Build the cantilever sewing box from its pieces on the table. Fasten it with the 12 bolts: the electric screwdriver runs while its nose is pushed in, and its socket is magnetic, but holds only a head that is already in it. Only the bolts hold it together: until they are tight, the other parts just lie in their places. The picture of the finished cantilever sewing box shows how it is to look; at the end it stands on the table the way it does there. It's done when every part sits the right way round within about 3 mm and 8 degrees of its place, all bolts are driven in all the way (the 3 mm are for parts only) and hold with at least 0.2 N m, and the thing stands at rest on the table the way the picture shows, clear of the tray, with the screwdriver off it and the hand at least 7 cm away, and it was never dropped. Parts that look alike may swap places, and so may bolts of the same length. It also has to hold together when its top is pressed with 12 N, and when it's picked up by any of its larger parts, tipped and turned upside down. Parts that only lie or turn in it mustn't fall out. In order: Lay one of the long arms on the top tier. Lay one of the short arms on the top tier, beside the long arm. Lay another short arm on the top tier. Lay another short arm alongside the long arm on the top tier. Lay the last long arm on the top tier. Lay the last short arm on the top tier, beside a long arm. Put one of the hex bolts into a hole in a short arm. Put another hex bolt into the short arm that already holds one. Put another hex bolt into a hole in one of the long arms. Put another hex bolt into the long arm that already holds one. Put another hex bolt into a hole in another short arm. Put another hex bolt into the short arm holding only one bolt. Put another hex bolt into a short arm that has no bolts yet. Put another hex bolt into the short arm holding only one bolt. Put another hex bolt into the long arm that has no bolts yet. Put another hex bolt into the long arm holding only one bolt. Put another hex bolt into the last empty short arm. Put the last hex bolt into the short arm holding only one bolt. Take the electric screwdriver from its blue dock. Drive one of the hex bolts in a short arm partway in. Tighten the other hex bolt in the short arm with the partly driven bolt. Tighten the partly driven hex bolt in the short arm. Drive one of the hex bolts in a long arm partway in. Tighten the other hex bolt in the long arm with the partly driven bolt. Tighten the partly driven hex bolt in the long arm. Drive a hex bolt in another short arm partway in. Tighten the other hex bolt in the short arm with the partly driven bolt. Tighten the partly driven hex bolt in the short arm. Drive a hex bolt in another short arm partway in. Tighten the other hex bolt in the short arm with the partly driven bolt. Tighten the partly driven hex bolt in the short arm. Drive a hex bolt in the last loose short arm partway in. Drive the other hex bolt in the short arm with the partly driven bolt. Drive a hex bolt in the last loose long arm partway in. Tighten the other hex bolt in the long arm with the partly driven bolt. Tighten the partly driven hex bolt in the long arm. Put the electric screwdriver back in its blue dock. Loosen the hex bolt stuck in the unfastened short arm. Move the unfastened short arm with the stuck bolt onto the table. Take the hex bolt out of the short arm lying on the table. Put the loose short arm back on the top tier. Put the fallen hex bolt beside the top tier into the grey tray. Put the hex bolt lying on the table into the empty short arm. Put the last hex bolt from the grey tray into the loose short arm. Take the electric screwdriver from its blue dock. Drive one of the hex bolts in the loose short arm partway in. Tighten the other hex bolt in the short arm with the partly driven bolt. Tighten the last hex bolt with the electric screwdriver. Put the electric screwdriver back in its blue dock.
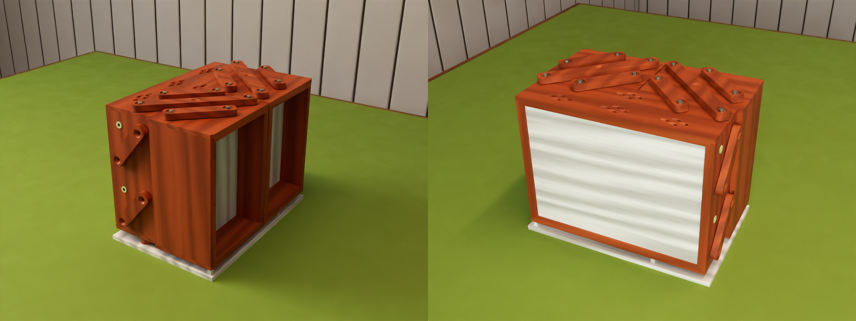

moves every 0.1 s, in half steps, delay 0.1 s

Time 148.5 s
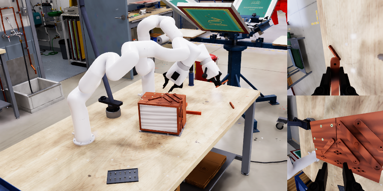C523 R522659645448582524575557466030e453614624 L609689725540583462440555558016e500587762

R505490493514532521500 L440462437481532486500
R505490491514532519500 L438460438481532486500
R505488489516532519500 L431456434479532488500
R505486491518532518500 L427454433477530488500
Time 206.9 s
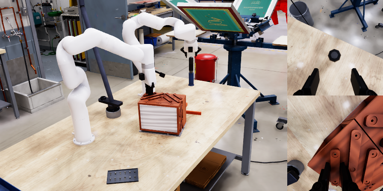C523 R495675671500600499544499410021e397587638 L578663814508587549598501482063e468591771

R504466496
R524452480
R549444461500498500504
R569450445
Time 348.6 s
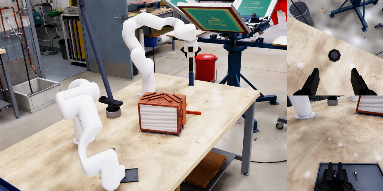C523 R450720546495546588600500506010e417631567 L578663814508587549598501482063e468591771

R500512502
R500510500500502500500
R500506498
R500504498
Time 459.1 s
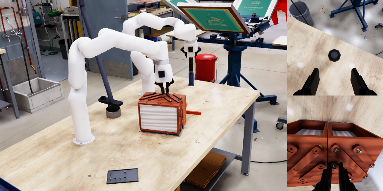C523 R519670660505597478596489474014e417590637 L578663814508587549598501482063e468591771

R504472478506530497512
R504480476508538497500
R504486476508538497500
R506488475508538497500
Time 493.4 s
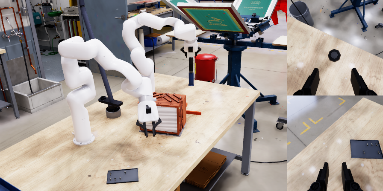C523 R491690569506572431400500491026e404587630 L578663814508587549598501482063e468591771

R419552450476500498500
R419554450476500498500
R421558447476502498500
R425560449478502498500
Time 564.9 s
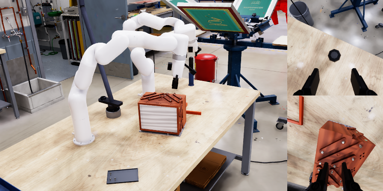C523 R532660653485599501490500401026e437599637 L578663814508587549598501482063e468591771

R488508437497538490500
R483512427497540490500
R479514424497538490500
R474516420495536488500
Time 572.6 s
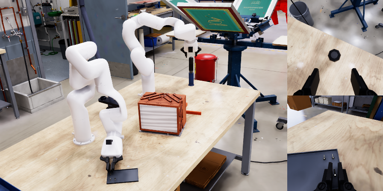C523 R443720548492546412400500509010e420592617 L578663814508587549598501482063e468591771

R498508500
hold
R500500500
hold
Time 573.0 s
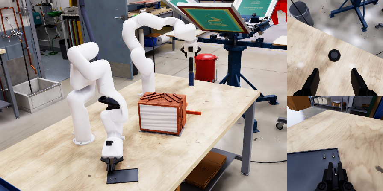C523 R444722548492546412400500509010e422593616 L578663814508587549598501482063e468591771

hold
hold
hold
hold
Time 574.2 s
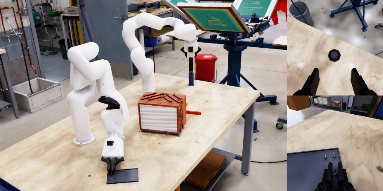C523 R444722548492546412400500509010e422593616 L578663814508587549598501482063e468591771

R506500499
R506500499
hold
R500502500
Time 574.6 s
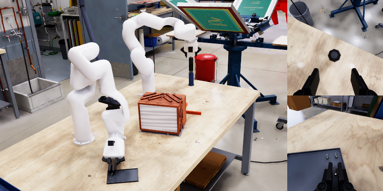C523 R446722548492546412400500509010e422593616 L578663814508587549598501482063e468591771

R500502500
hold
R498502500
R496502498500500500490
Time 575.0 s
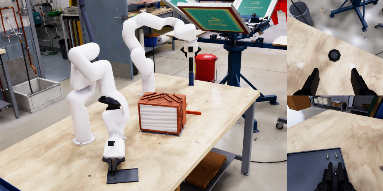C523 R446722548492546412400500509010e423593616 L578663814508587549598501482063e468591771

hold
hold
hold
hold
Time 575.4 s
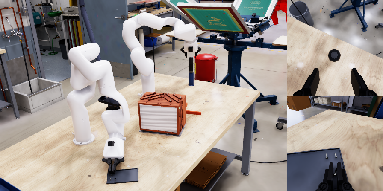C523 R445722547492546412400500509006e423593616 L578663814508587549598501482063e468591771

hold
R500502502
hold
hold
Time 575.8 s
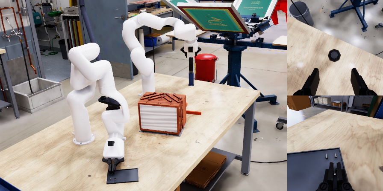C523 R445722548492546412400500509006e423593616 L578663814508587549598501482063e468591771

R500502500
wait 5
Re493500487
hold
hold
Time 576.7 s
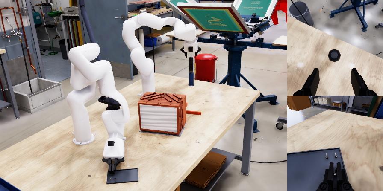C523 R445722548492546412400500509006e422593615 L578663814508587549598501482063e468591771

hold
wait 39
R500498500
R500490500
R500480502
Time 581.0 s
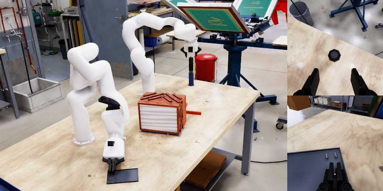C523 R445722548492546412400500509006e422593614 L578663814508587549598501482063e468591771

R502472504
R508458521506500499500
R518442542512500499500
R524432562516500498500
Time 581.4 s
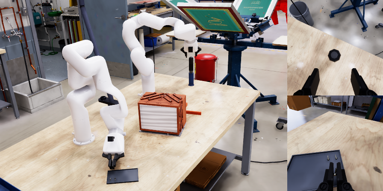C523 R446715551492548413400500509006e415590619 L578663814508587549598501482063e468591771

R527430574520500500500
R528430578520500500500
R532430579522500500500
R528436578522500500500
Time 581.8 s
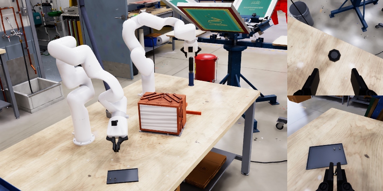C523 R451701565493559420400499508006e392586634 L578663814508587549598501482063e468591771

R532432579522500498500
R530436582522500500500
R530440584522500500500
R532440587524500500500e458514482
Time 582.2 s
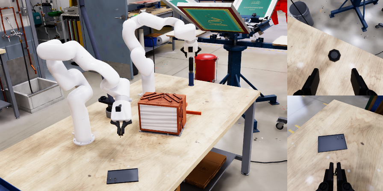C523 R457688582494570429400499507006e372591641 L578663814508587549598501482063e468591771

R532444587524500502500
R533446589524500502500
R535448593524500502500
R535454595526500501500
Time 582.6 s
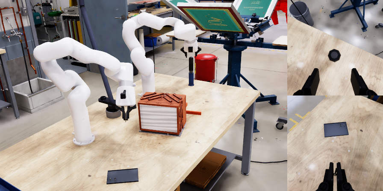C523 R464676600495581441400498506006e365593638 L578663814508587549598501482063e468591771

R537460597526500501500
R538466599526500501500
R538468603526500501500
R538474603528500501500e541486486
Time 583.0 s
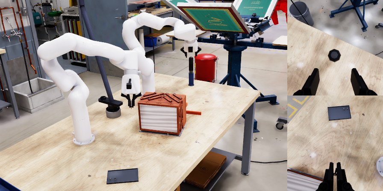C523 R471668619495590456400497506006e369591635 L578662814508587549598501482063e468591771

R538480601528500501500
R538486601528500501500
R536488603526498501500
R536492599526498501500
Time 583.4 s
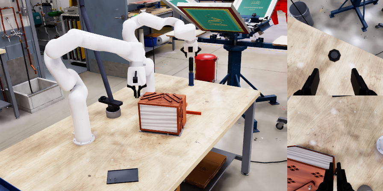C523 R478664640495596473400496505006e377589633 L578662814508587549598501482063e468591771

R533498591524498500500
R524510564518500500500
R511520535
R505518512504502500500
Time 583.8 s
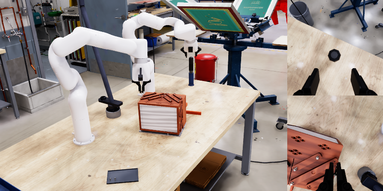C523 R484665655494599486400495503006e385587634 L578663814508587549598501482063e468591771

R501510506502500500500
R500502500
hold
hold
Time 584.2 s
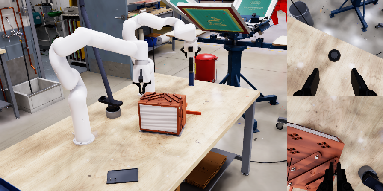C523 R484667656494599488400495503006e386587634 L578663814508587549598501482063e468591771

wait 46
R500502498
R502506496
R501510492
R501510492
R499510494
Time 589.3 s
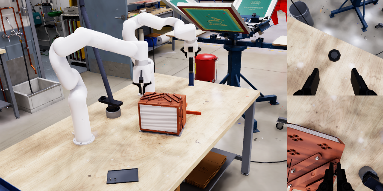C523 R484668655494599488400495503006e387587634 L578663814508587549598501482063e468591771

R502510496
R500510496
R500510496
R500510496
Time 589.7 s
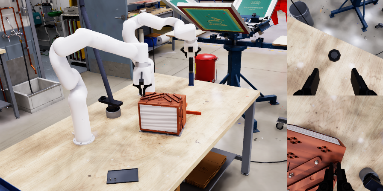C523 R484670654494599488400495503006e387587634 L578663814508587549598501482063e468591771

R500508498
R500506500
R500504502
R500504502506500495500
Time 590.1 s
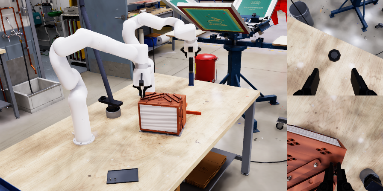C523 R484671654494599488400495503006e387587634 L578663814508587549598501482063e468591771

R498502500517500488500
R498502496527500483500
R497502494530500481500
R495502494530500481500
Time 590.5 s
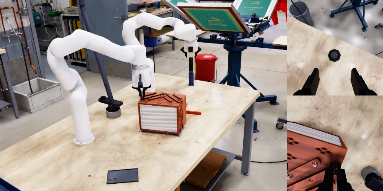C523 R484672654501600497400501503006e382588633 L578663814508587549598501482063e468591771

R495502494530500481500
R496504496525500486500
R498504498513500491500
R500502500
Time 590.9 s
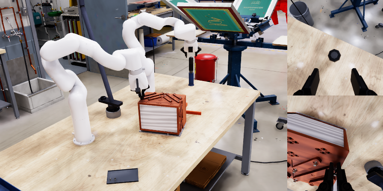C523 R483673653512598517401512504006e372590630 L578663814508587549598501482063e468591771

R500502500
hold
R502502498
hold
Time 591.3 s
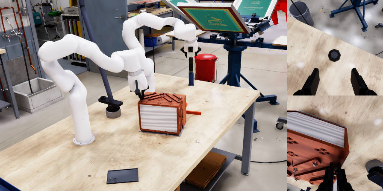C523 R483673653514597519401514504006e371590630 L578663814508587549598501482063e468591771

hold
hold
hold
hold
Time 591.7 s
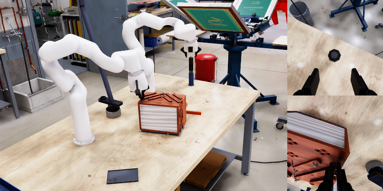C523 R483673653514597519401514504006e371590630 L578663814508587549598501482063e468591771

hold
hold
Re497502551
hold
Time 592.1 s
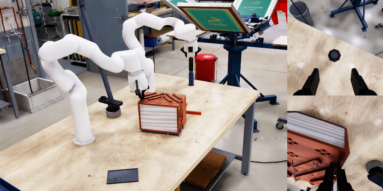C523 R483673653514597519401514504006e371590630 L578663814508587549598501482063e468591771

hold
hold
hold
hold
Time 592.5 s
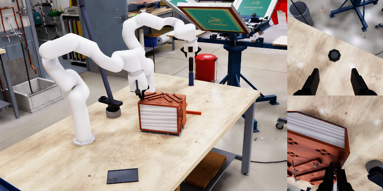C523 R483673653514597519401514504006e371591636 L578663814508587549598501482063e468591771

hold
hold
hold
hold
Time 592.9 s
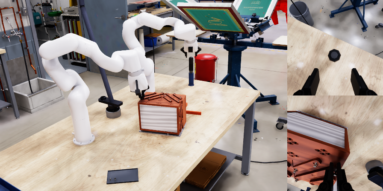C523 R483673653514597519401514504006e371591636 L578663814508587549598501482063e468591771

hold
hold
hold
hold
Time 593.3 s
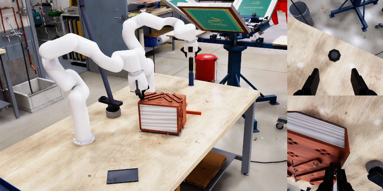C523 R483673653514597519401514504006e371591636 L578663814508587549598501482063e468591771

hold
hold
hold
hold
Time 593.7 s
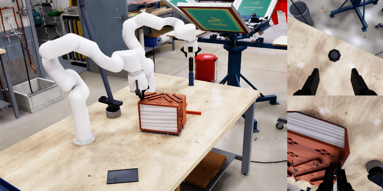C523 R483673653514597519401514504006e371591636 L578663814508587549598501482063e468591771

hold
hold
hold
hold
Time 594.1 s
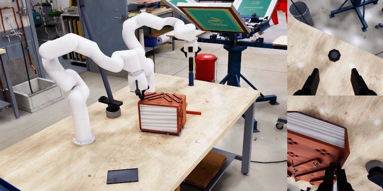C523 R483673653514597519401514504006e371591636 L578663814508587549598501482063e468591771

hold
hold
hold
hold
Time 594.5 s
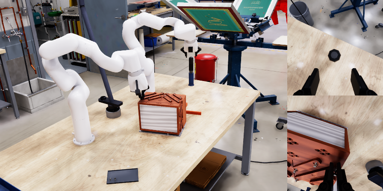C523 R483673653514597519401514504006e371591636 L578663814508587549598501482063e468591771

hold
hold
hold
hold
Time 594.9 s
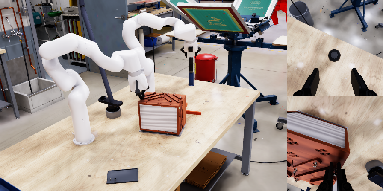C523 R483673653514597519401514504006e371591636 L578663814508587549598501482063e468591771

hold
hold
hold
hold
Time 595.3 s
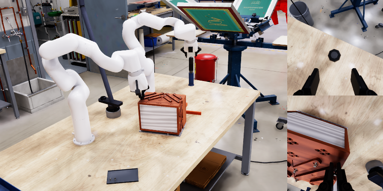C523 R483673653514597519401514504006e371591636 L578663814508587549598501482063e468591771

hold
hold
hold
hold
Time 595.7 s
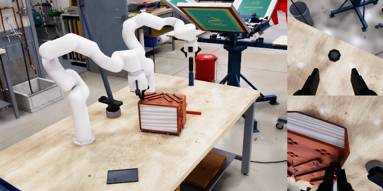C523 R483673653514597519401514504006e371591636 L578663814508587549598501482063e468591771

hold
hold
hold
hold
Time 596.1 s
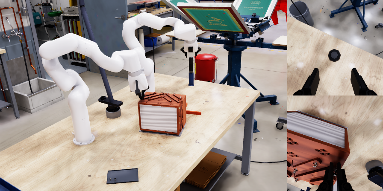C523 R483673653514597519401514504006e371591636 L578663814508587549598501482063e468591771

hold
hold
hold
hold
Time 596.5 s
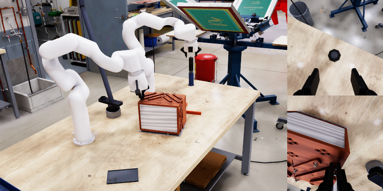C523 R483673653514597519401514504006e371591636 L578663814508587549598501482063e468591771

hold
hold
hold
hold
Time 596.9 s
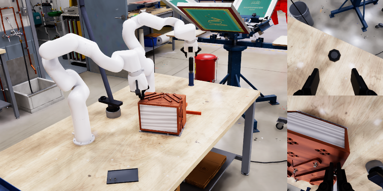C523 R483673653514597519401514504006e371591636 L578663814508587549598501482063e468591771

hold
hold
hold
hold
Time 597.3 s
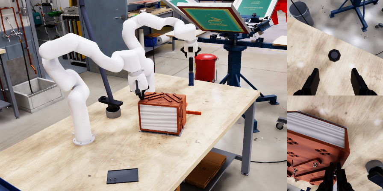C523 R483673653514597519401514504006e371591636 L578663814508587549598501482063e468591771

hold
hold
hold
hold
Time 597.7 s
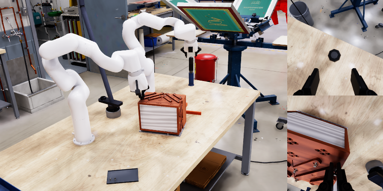C523 R483673653514597519401514504006e371591636 L578663814508587549598501482063e468591771

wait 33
R498500500
R498500500500500500508
hold
R500500500500500500514
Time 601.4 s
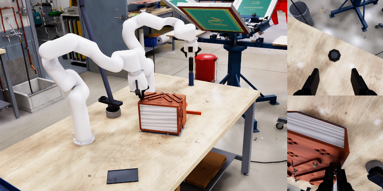C523 R483673653514597519401514504006e370591636 L578663814508587549598501482063e468591771

R500500500500500500508
hold
hold
hold
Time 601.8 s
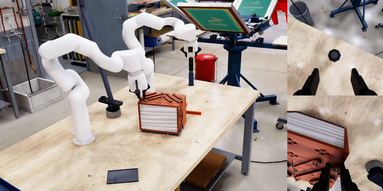C523 R483673653514597519401514504016e370591636 L578663814508587549598501482063e468591771

hold
hold
R500494500
R500486500
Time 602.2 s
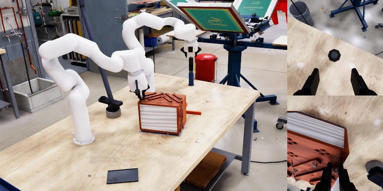C523 R483673653514597519401514504014e370591636 L578663814508587549598501482063e468591771

R502474496
R500474484496500500500
R501486452486500503500
R500502420478498504512
